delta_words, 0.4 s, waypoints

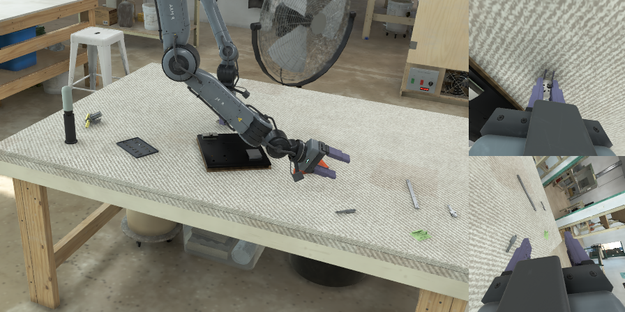R 356 735 1423, 94 34 7, 35 -88 -32, 69. L 7 871 2047, 0 100 0, 48 0 87, 17. Base. Camera 1663, 3 45 89, 100 -6 0

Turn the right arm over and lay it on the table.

R away 2 tipaway 0 L down 6 tipaway 0 close 17
